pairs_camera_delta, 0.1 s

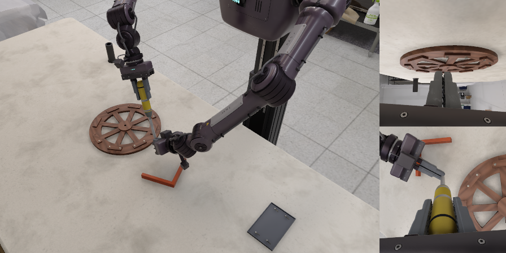R -170 -113 1168, 20 91 36, -93 6 37, 29. L -126 56 1225, -54 -3 84, -79 37 -49, 1. Base. Camera 1739, -1 -71 -70

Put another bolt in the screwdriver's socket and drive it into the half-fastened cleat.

R: position x=-2 y=+0 z=+1 rotation rx=+4.7 ry=+22.3 rz=+8.6 grip=-29 | L: position x=+0 y=+0 z=-1 rotation rx=+0.2 ry=-0.1 rz=+0.1 grip=-1 | base forward=+0 left=+0 turn_left=+0.0
